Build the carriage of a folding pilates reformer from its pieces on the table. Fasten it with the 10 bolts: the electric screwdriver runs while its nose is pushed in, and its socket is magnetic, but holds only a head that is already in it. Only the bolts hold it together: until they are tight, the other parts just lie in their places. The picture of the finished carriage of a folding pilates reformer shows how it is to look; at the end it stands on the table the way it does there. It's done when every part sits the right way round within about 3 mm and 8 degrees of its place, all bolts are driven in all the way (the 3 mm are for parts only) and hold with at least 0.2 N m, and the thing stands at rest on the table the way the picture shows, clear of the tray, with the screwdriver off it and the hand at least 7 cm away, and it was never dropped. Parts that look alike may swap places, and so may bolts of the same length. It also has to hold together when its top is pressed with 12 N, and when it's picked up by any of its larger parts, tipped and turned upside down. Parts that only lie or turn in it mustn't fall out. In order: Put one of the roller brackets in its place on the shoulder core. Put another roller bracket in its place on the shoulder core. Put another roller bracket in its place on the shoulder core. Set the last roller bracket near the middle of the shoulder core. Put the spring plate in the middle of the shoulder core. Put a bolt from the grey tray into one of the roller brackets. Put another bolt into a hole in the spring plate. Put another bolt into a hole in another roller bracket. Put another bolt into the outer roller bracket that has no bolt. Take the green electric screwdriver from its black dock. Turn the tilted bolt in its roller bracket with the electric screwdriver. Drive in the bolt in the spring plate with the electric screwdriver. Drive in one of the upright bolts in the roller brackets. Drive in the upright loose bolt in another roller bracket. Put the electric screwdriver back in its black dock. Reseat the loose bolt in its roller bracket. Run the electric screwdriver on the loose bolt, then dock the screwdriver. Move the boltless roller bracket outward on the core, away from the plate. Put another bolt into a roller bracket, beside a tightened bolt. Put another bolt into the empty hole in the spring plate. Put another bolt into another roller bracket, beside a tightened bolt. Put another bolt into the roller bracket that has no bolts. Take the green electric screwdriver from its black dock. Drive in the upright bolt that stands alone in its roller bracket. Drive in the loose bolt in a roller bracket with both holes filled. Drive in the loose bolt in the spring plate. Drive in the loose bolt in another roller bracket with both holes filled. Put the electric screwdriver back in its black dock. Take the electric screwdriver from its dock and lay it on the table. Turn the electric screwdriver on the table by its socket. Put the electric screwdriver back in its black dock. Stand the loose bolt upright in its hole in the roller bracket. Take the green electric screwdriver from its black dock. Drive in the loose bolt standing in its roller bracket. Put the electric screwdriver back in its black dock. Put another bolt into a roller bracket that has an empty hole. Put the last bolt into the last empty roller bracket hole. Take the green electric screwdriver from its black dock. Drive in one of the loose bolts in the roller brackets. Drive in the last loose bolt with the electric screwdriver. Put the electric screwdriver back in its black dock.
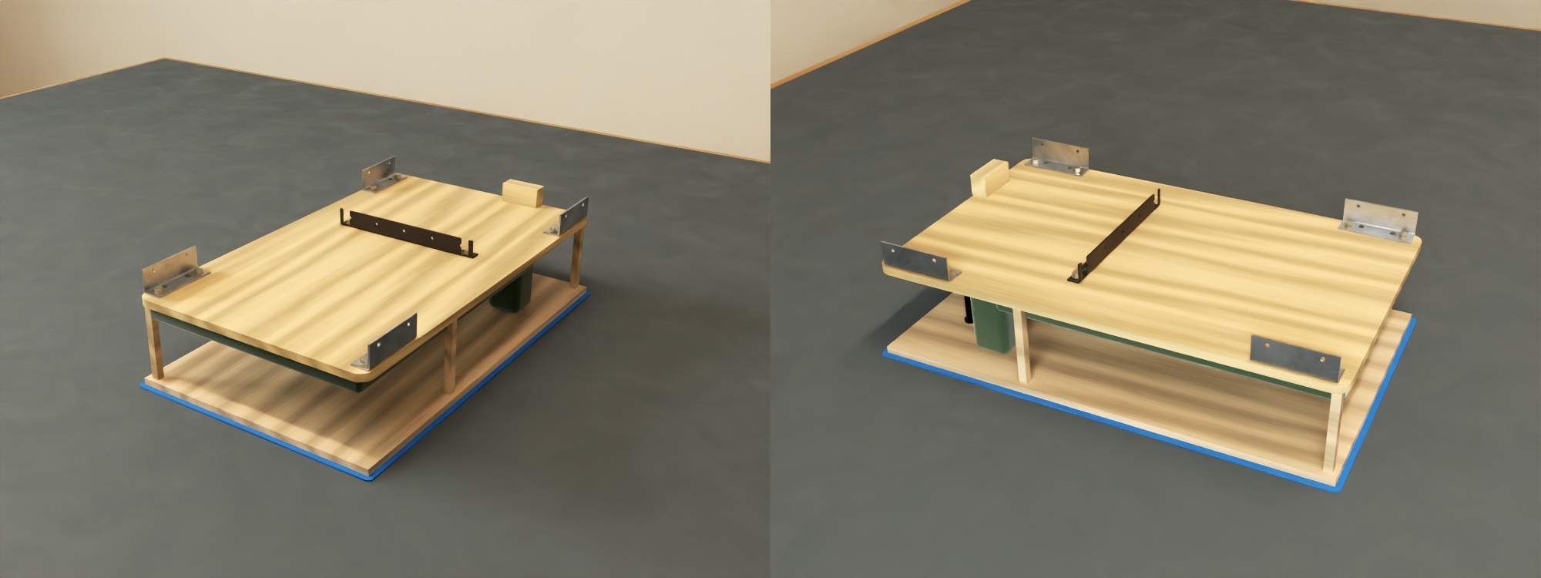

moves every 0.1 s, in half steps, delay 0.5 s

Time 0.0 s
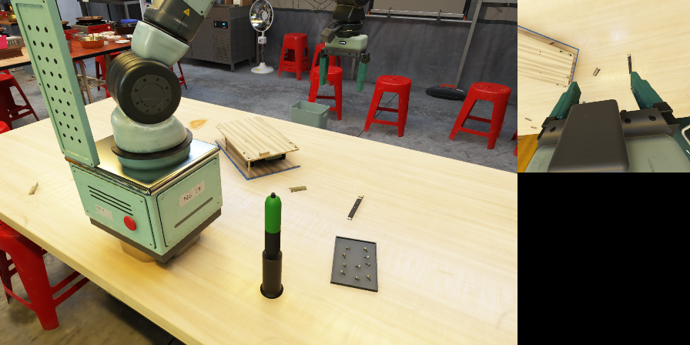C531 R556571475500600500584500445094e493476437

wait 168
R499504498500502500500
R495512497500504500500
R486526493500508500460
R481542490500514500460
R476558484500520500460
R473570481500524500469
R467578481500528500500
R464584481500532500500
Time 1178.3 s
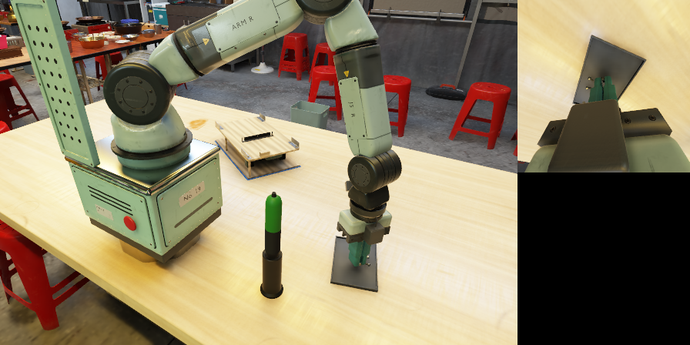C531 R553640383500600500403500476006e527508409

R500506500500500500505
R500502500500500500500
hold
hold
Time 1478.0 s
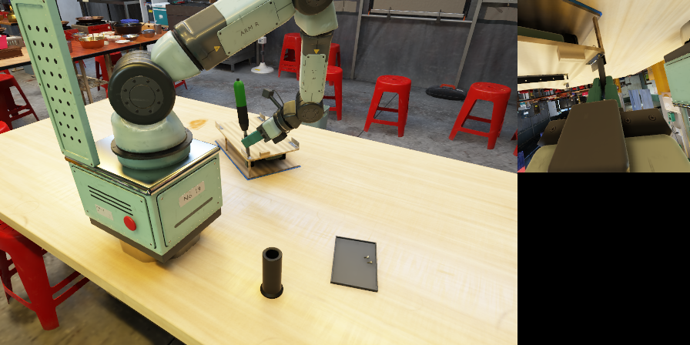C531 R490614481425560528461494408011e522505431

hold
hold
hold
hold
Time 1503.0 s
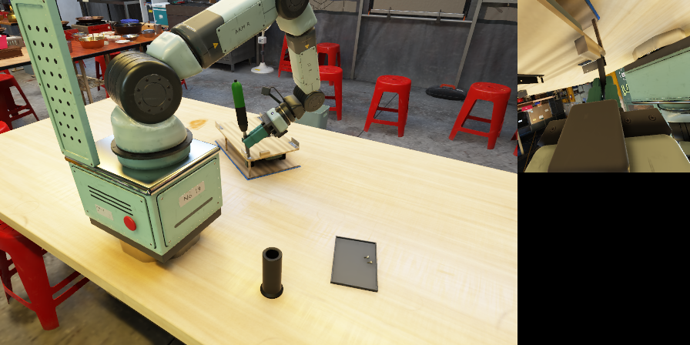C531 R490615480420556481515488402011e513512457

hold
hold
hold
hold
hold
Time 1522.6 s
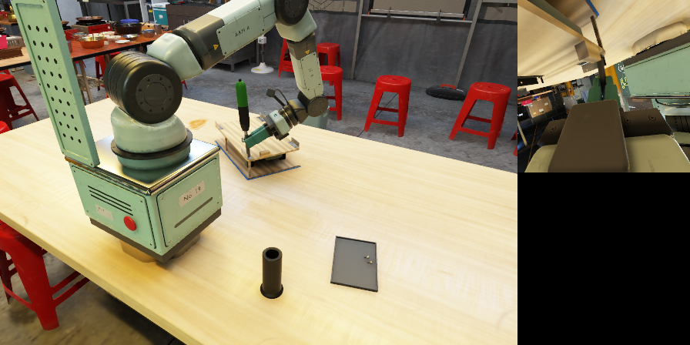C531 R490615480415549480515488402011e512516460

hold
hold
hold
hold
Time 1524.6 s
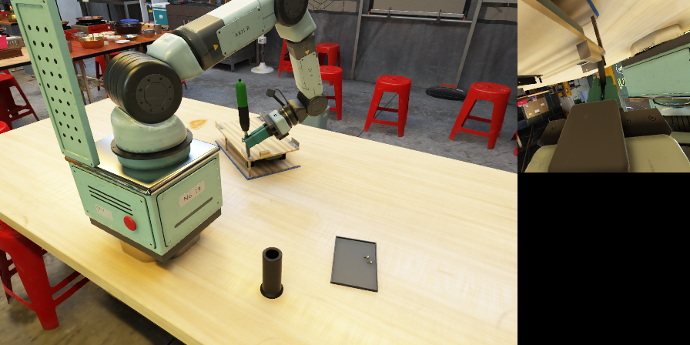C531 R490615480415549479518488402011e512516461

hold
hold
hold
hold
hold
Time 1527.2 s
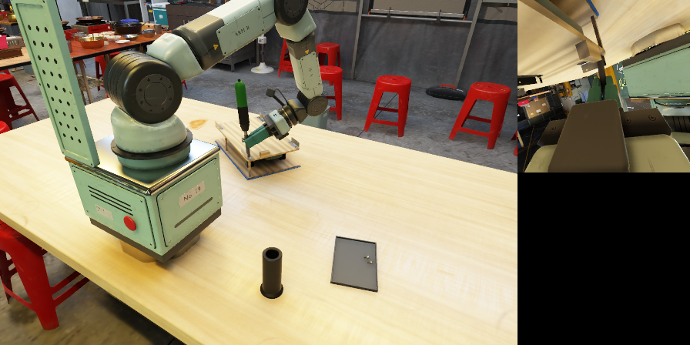C531 R490615480416549479517488402011e512516461

R500500500498498501500
hold
hold
hold
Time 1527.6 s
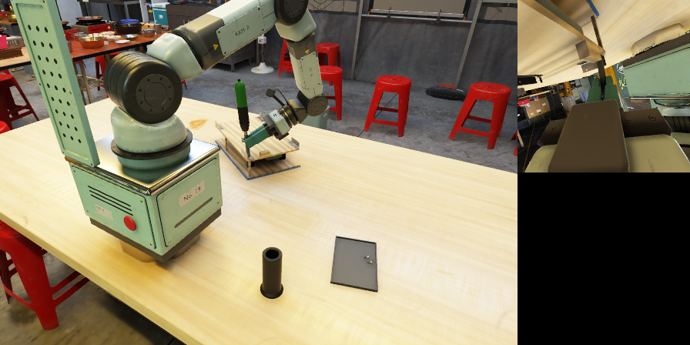C531 R490615480416550480517489402011e512515460

hold
hold
hold
hold
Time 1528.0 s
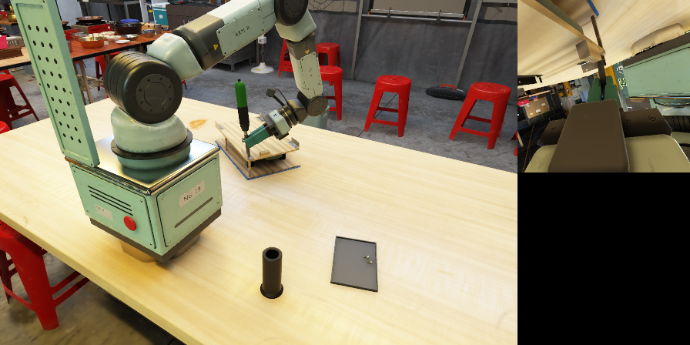C531 R490615480415549479518488402011e512516461

hold
hold
hold
hold
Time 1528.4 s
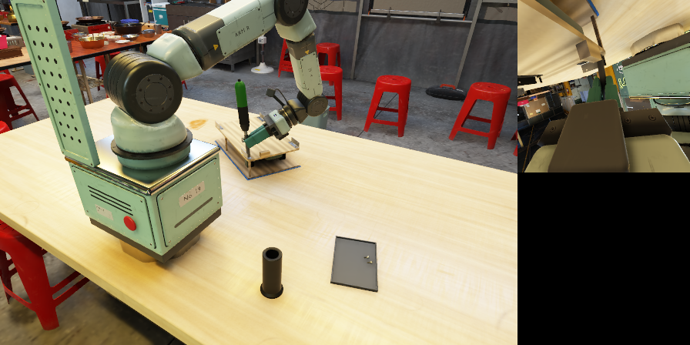C531 R490615480415549479518488402011e512516461

hold
hold
hold
hold
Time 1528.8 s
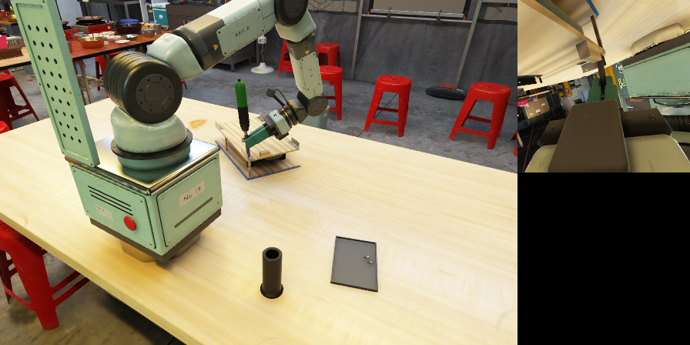C531 R490615480415549479518488402011e512516461

hold
hold
hold
hold
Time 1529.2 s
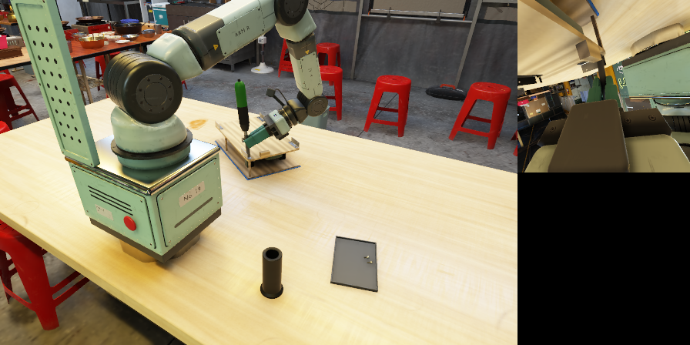C531 R490615480415549479518488402011e512516461

hold
hold
hold
hold
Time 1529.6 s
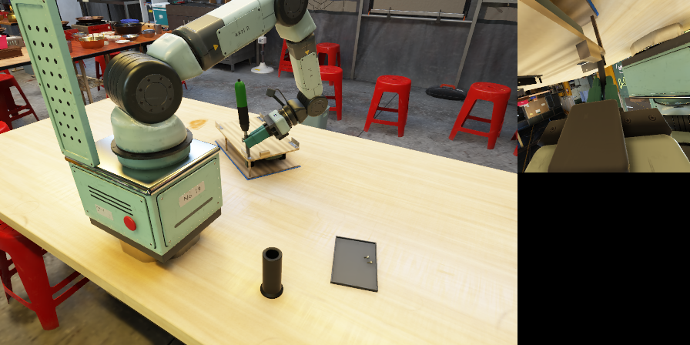C531 R490615480415549479518488402011e512516461

hold
hold
hold
hold
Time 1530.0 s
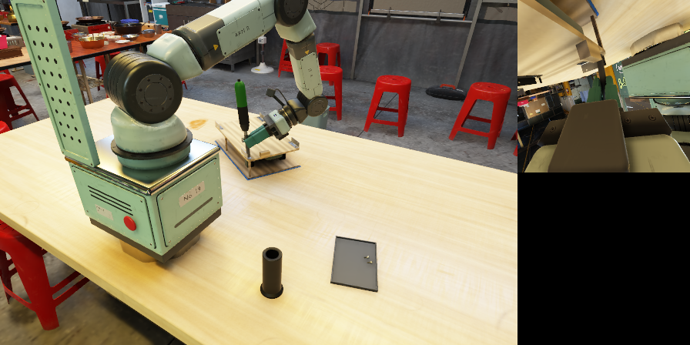C531 R490615480415549478518488402011e512516461

hold
hold
hold
hold
hold
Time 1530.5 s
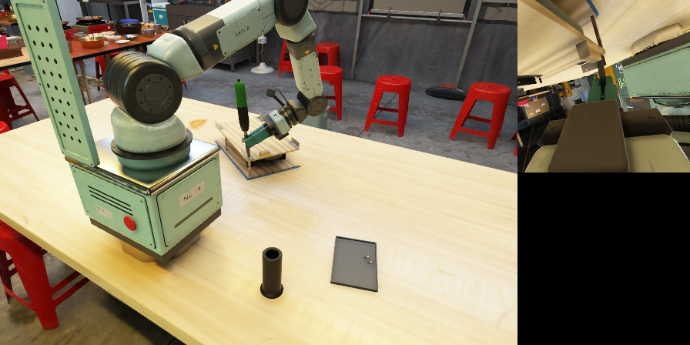C531 R490615480415549479518488402011e512516461

hold
hold
hold
hold
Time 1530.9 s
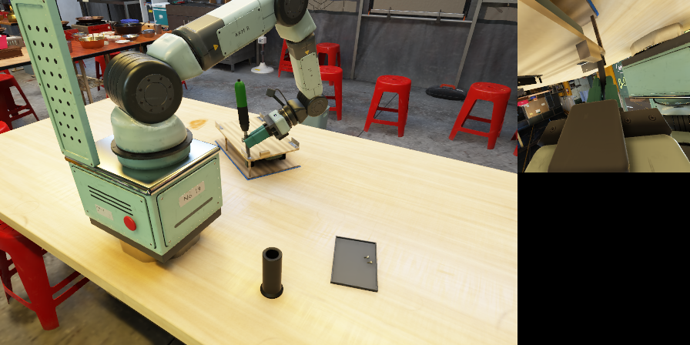C531 R490615480415549479518488402011e512516461

hold
R500502500
R500502500498490501500
R502502499497476503500
R502502499497466503500
R502502499497462503500
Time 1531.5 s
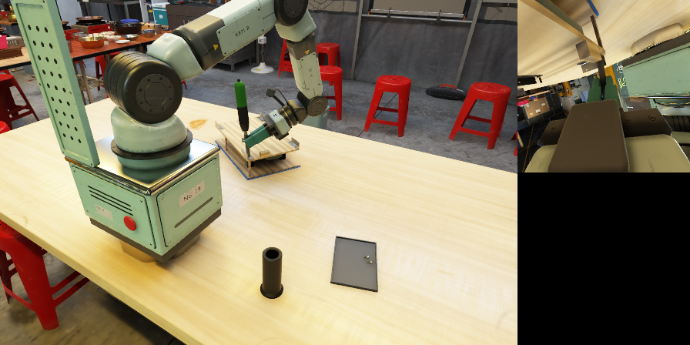C531 R490615480415549479518488402011e512516461

R500502497498462504500
R500502497495462504500
R500502497495462504500
R500502497497460505500
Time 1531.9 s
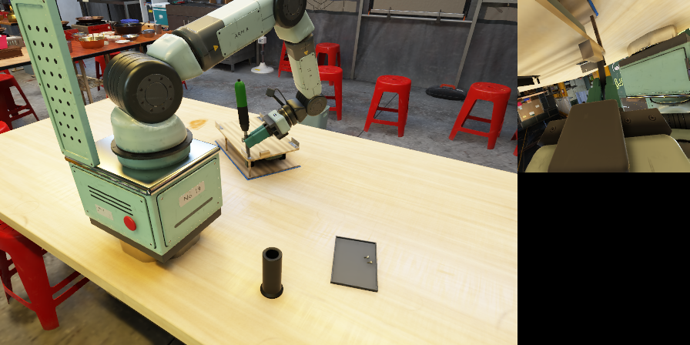C531 R490615480417547469528486405010e510519465

R502500499498472504500
hold
R502502499
hold
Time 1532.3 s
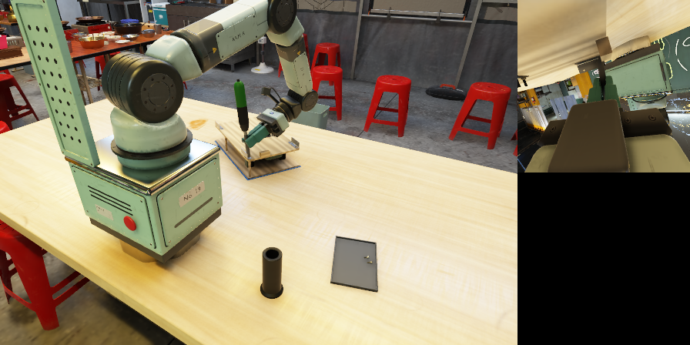C531 R490615479428544447553486416011e505523472

R500502500
hold
hold
hold
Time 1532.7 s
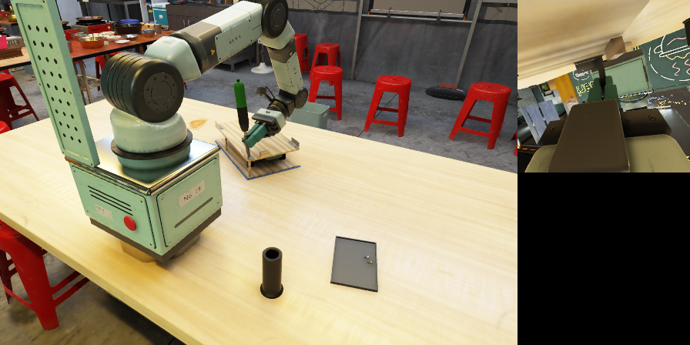C531 R490615479436542436566487426010e503525475

Re490496506
hold
hold
hold
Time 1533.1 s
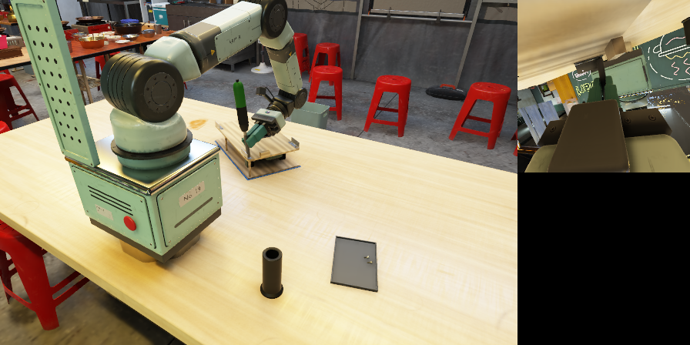C531 R490615479436542435566486426009e503525475

hold
hold
hold
hold
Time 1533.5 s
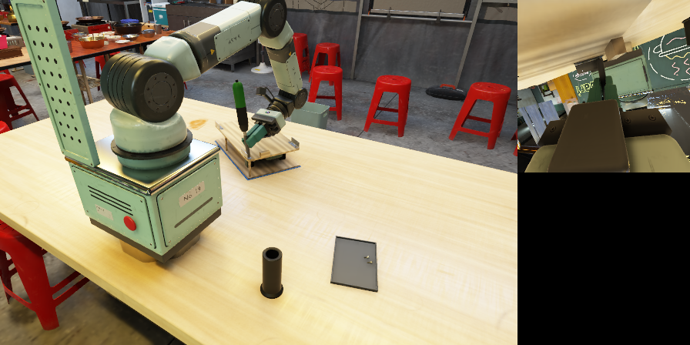C531 R490615479436542436566486426009e502525475

hold
hold
hold
hold
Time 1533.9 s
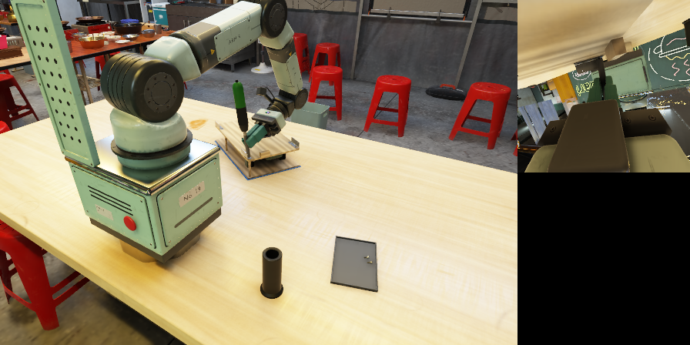C531 R490615479436542436565487425009e502525475

hold
R500500500497500497500
hold
hold
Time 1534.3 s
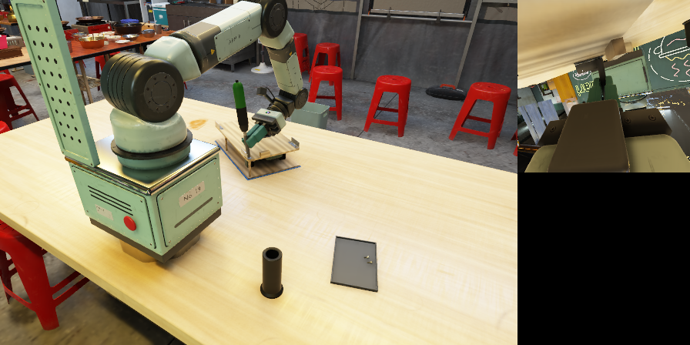C531 R490615479436542436565486426010e502525475

hold
hold
hold
hold
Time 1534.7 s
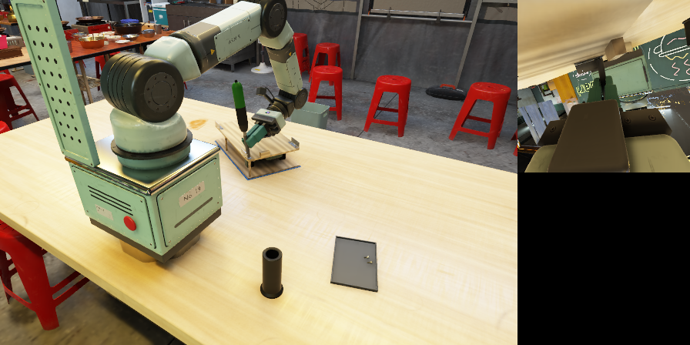C531 R490615479436542436565486426010e502525475

hold
hold
hold
hold
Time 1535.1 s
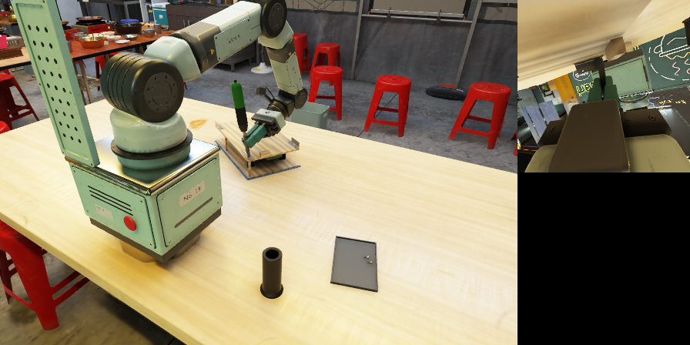C531 R490615479436542436565486426010e502525475

hold
hold
hold
hold
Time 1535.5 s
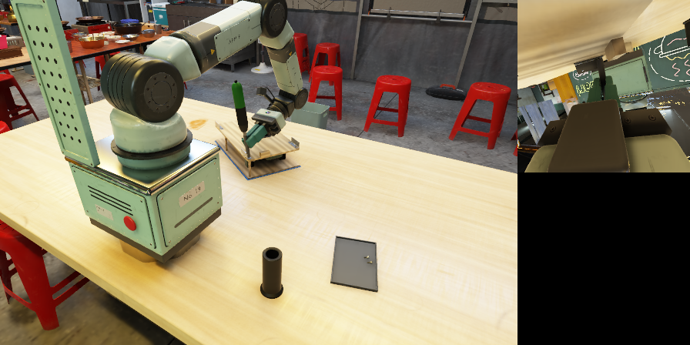C531 R490615479436542436565487425010e502525475

hold
hold
hold
hold
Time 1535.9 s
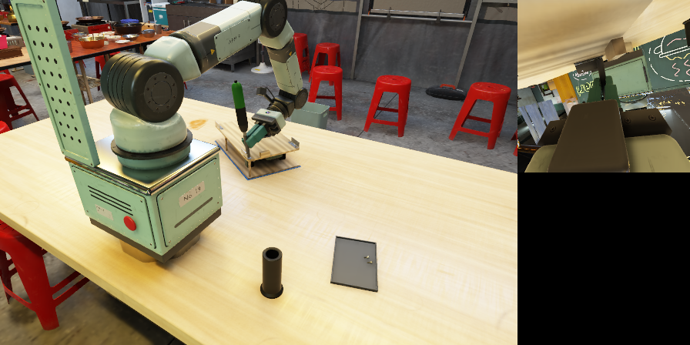C531 R490615479436542436565486426010e502525475

hold
hold
hold
hold
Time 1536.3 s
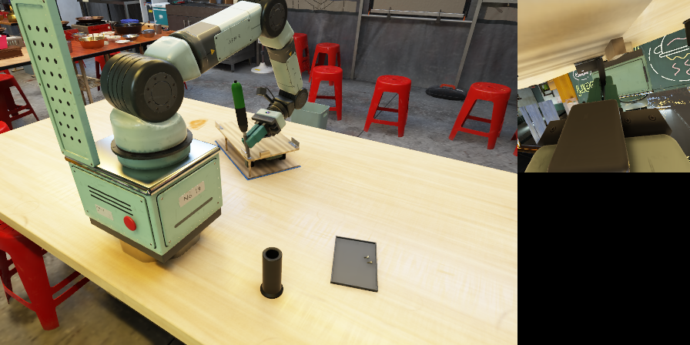C531 R490615479436542436565487425010e502525475

hold
hold
hold
hold
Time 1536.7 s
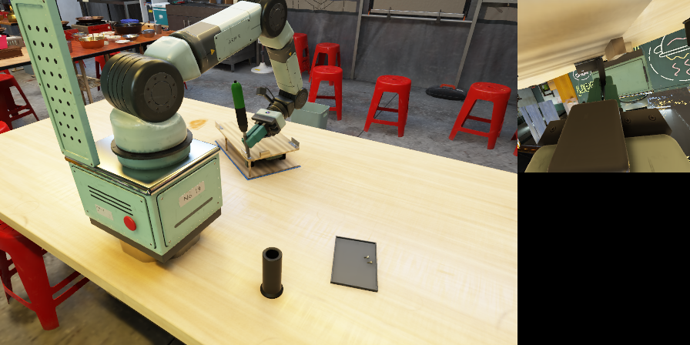C531 R490615479436542436565486426010e502525476

hold
hold
hold
hold
